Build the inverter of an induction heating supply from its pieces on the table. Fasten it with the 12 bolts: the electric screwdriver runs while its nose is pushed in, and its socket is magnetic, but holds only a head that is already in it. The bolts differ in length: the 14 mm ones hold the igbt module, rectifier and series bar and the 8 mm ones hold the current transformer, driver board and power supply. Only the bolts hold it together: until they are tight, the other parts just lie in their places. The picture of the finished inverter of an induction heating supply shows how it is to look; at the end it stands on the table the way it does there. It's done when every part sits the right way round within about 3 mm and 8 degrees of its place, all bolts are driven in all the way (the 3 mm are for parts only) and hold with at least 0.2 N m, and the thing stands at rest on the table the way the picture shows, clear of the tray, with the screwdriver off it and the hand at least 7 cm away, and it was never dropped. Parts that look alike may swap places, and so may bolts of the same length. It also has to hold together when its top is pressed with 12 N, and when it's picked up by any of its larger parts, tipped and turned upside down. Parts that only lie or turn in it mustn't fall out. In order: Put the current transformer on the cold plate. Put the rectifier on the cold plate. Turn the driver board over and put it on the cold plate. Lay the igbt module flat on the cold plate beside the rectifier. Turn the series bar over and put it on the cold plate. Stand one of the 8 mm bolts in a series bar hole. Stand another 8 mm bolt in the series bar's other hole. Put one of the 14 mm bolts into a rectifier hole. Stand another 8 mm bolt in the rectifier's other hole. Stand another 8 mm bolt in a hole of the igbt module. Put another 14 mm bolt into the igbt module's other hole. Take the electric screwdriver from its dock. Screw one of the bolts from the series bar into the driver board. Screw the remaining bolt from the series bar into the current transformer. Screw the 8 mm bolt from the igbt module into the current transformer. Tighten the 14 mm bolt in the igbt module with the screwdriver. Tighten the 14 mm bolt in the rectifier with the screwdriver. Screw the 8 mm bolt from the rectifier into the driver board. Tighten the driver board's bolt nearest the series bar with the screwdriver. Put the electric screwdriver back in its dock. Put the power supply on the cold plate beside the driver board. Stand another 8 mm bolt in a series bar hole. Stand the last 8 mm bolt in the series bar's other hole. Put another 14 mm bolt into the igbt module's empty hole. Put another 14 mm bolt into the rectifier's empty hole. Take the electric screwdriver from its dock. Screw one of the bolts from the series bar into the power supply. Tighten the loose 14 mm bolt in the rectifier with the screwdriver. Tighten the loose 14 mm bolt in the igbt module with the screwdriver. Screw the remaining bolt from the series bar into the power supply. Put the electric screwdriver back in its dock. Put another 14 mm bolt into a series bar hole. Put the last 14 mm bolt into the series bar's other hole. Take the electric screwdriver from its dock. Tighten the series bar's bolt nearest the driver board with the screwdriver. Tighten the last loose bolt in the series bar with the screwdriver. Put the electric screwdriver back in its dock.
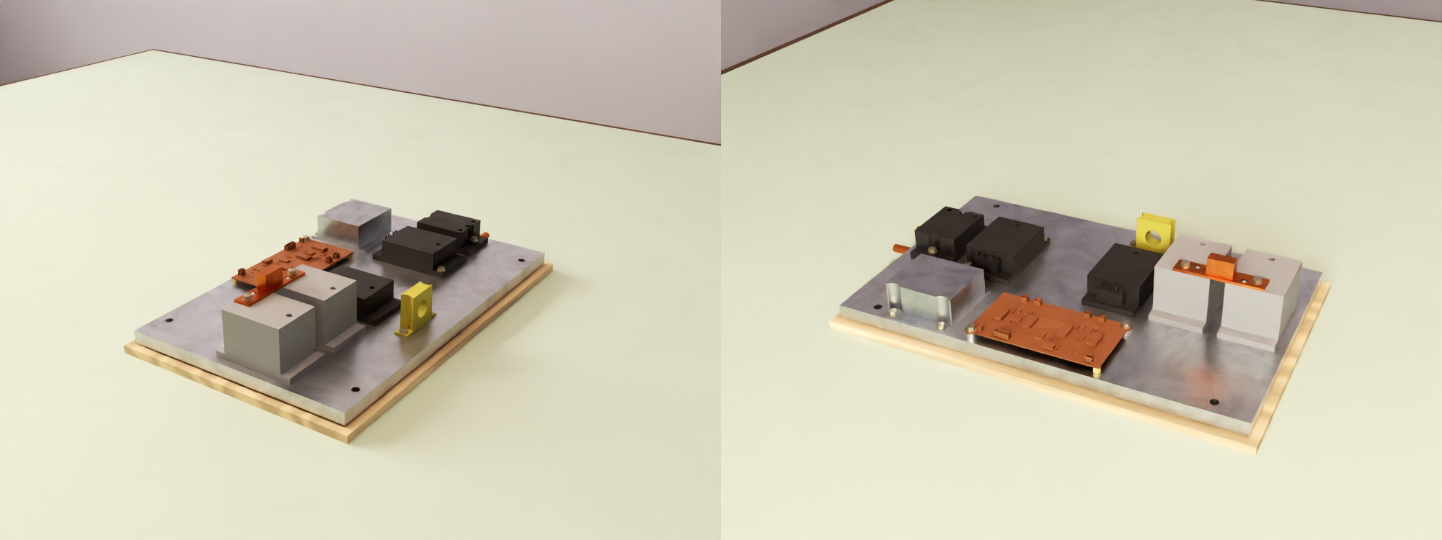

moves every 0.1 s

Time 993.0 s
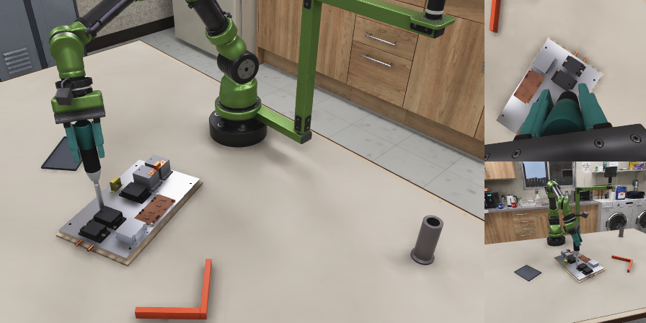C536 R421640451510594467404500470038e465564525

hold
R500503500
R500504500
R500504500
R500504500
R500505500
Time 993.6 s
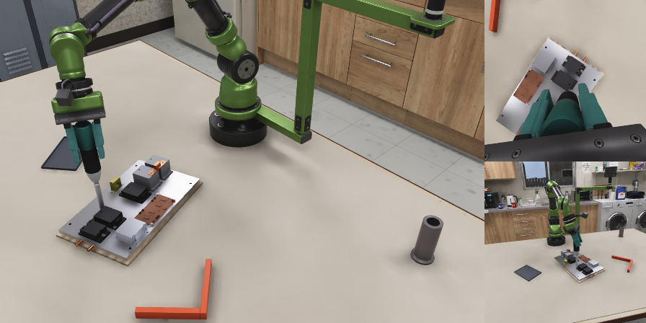C536 R421641451510594467404500471038e465564525

hold
R500504501
hold
R500503500
hold
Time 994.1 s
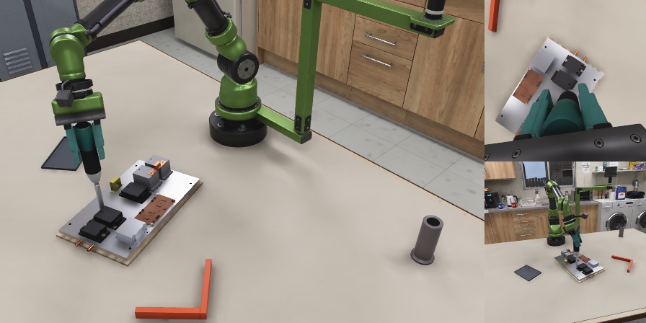C536 R421641451510594467404500471038e464564525

hold
R500503500
hold
hold
R500503500
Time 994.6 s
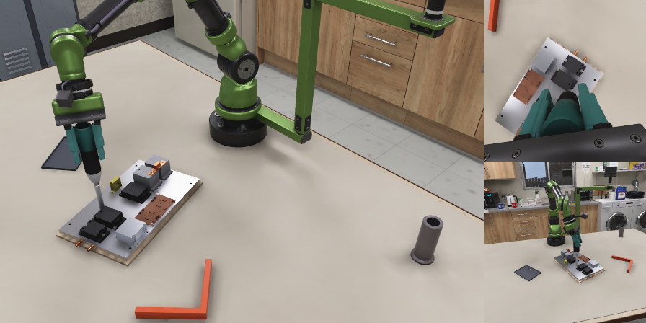C536 R421641451510594467404500470038e464564525

hold
R500504500
hold
hold
hold
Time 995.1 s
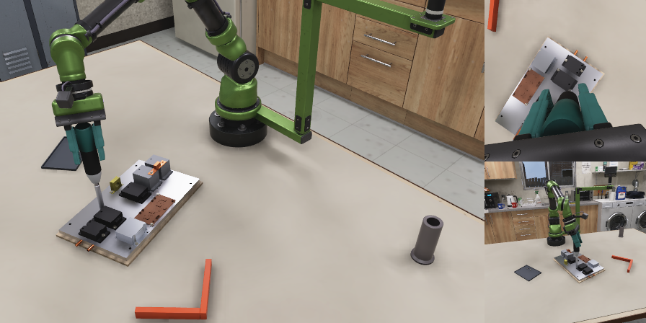C536 R421642451510594467404500470038e464564525

hold
hold
hold
R500503500
hold
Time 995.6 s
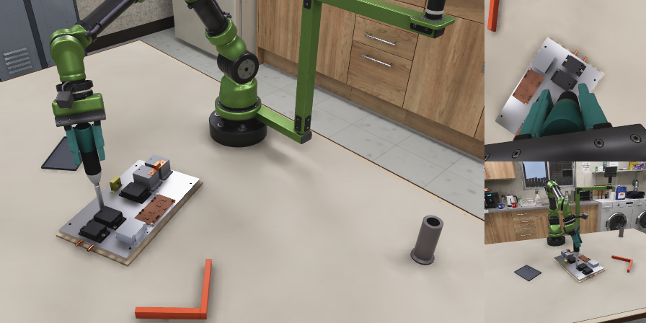C536 R421642451510594467404500470038e464564525

R500504500
hold
hold
hold
hold
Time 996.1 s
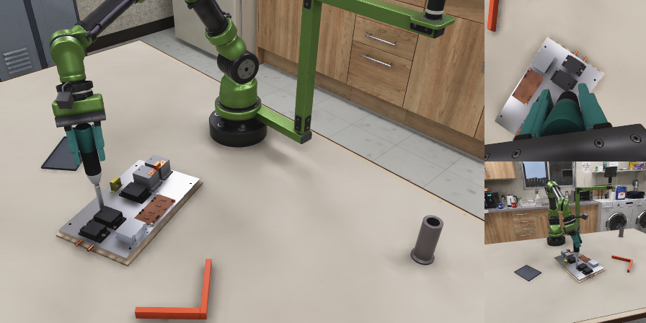C536 R421642451510594467404500470038e464564525

hold
R501504500
hold
hold
R500503500
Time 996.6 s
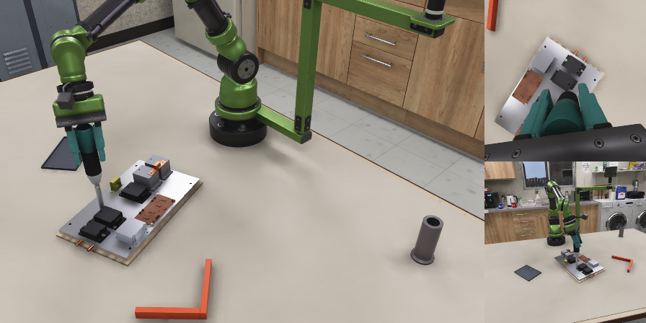C536 R421642451510594467404500471038e464564525

hold
hold
hold
hold
R500504500
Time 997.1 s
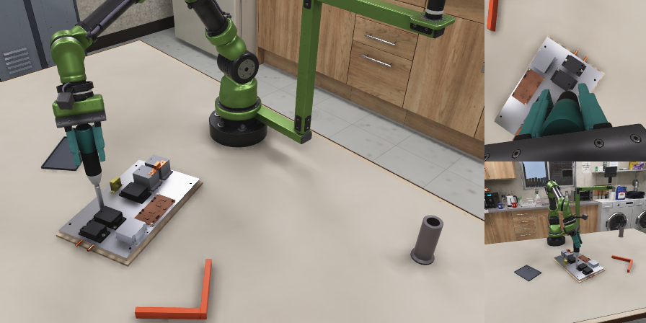C536 R421643451510594467404500470038e464564524

hold
hold
hold
hold
hold
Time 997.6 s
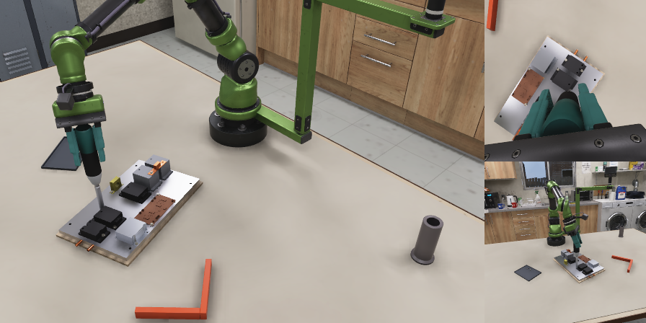C536 R421643451510594467404500470038e464564524

hold
R500504500
hold
hold
hold
hold
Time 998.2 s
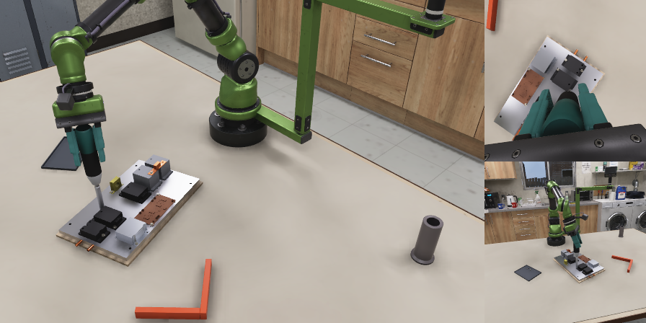C536 R421643451510594467404500470038e464565524

R500502500
R500500500
R500499500
R500499500
hold
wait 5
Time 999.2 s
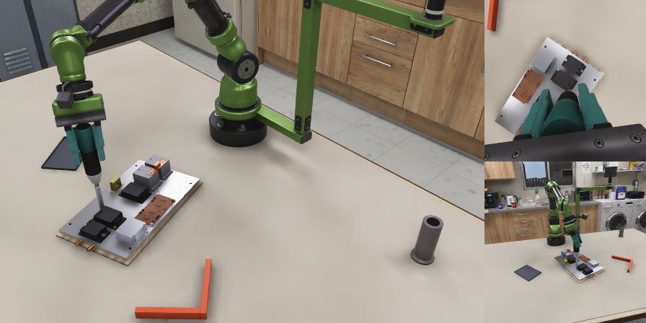C536 R421642451510594467404500470038e464564525

hold
hold
hold
hold
hold
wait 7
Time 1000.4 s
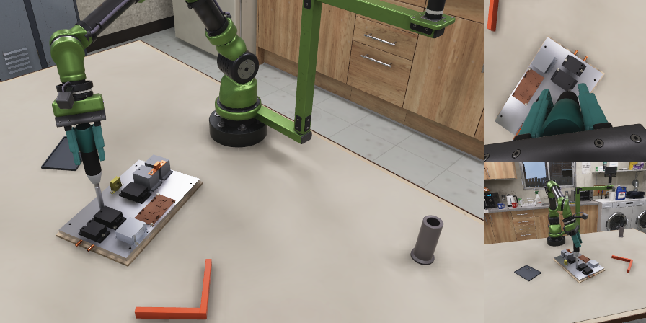C536 R421642451510594467404500470038e464564525

hold
hold
hold
hold
hold
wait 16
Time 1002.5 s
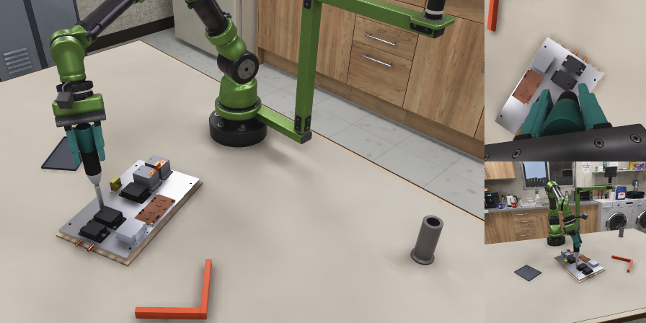C536 R421642451510594467404500470038e464564525

hold
hold
R500497500
R500493500
R500489500
R500487500
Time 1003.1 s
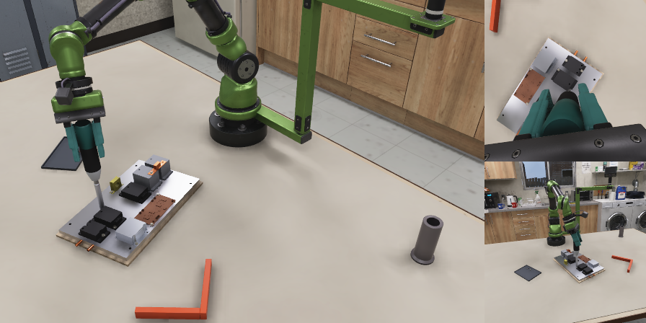C536 R421640451510594467404500471038e465564525

R502485502
R505480506
R514478515
R524478525500499500500
R532481532
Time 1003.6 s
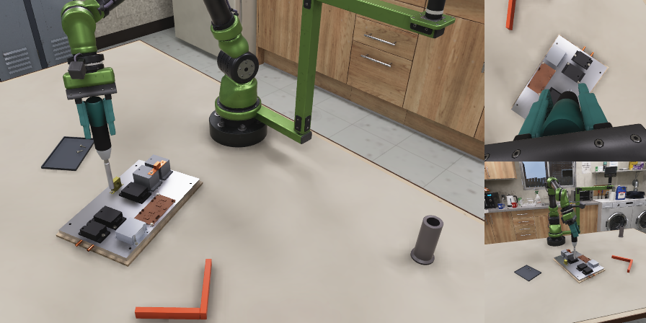C536 R428629459510594467405500470038e473559531

R535486535
R534490535
R532492533501499500500
R526495527
R518497519
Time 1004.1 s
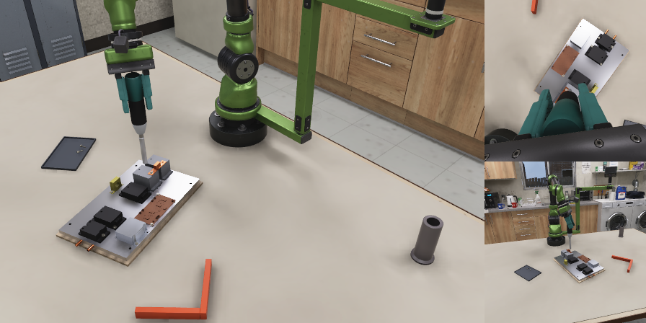C536 R445625475510594467405499469038e494554544

R510499510
R504499504
hold
hold
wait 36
R500501499
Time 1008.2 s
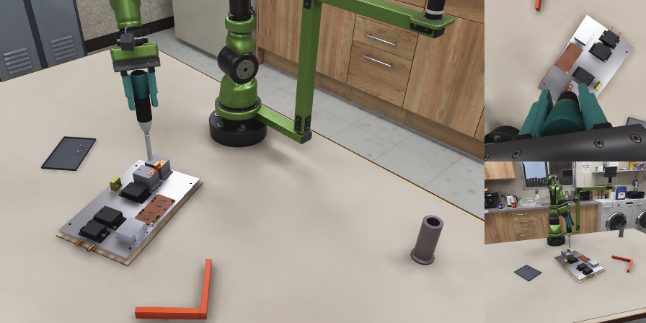C536 R446625477510594468405500469038e497554545

R500505496
R500509494
R499511495
R499510497
R500509499
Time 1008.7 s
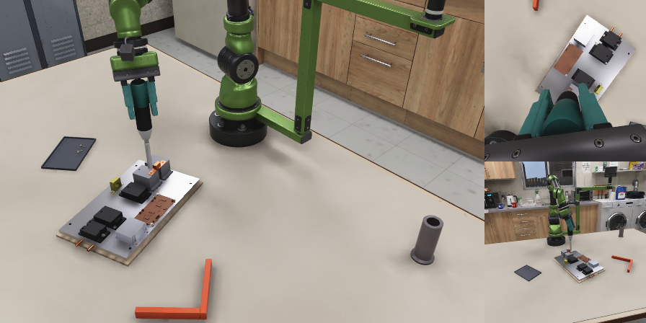C536 R446630474510594468405500469038e495554544

R501507500
hold
R500500500
hold
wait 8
R500500501
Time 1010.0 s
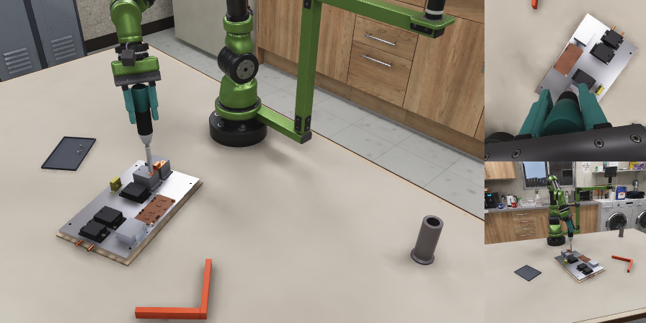C536 R446632474510594468405500469038e494554544

hold
R499501500
R499502500
R500503500
R501504500
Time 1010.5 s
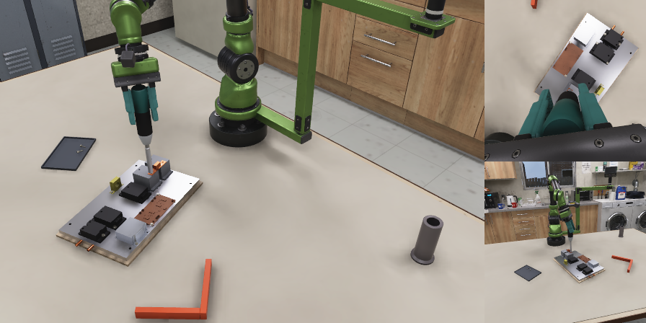C536 R446633474510594467405500469038e494554543

R501504500
hold
hold
R500503500
hold
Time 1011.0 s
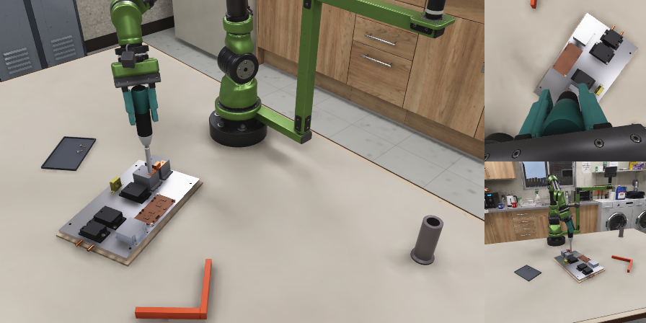C536 R446633475510594468405500469038e494554543

hold
R500501499
R500501501
R501500500
hold
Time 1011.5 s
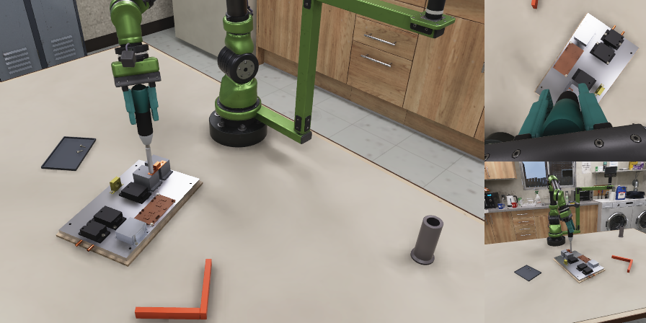C536 R446633474511594467405500469038e494554543

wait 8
R500498500
R500494500
R500490500
R500489500
R499488501
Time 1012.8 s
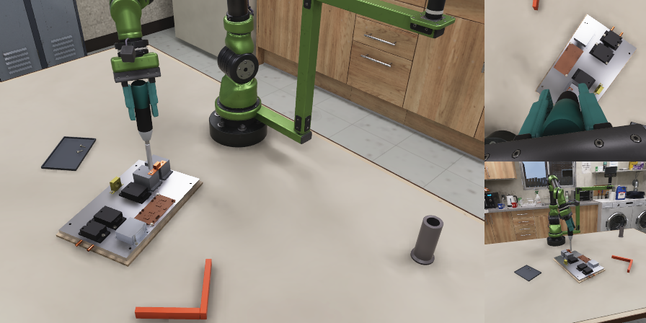C536 R446630475510594468405500469038e495554544

R499487502
R500488504
R500491506500501500500
R500495505
hold
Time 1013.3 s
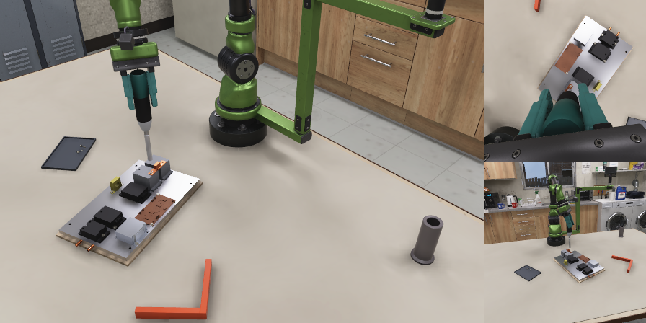C536 R446625477510594467405500470038e497554545

hold
hold
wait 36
R499502499
R499507495
R500510493
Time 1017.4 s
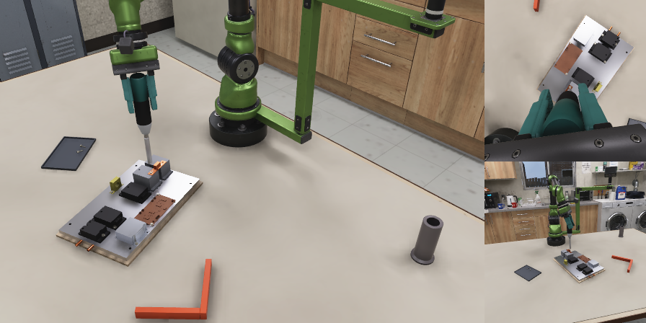C536 R446627475510594468405500470038e496554545

R500511495
R500510498
R500509500
R500506500
hold
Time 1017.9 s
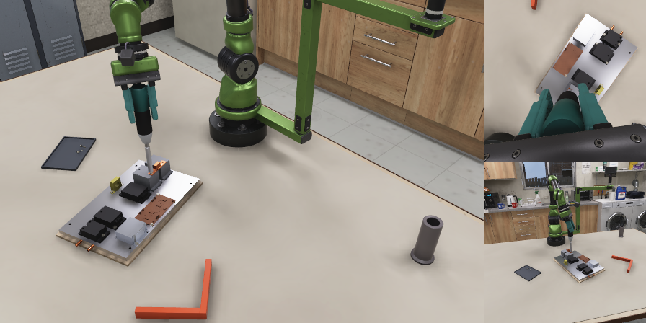C536 R446632474510594467405500470038e494554543

hold
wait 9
R500500500
R500501500
R500502500
R500502501
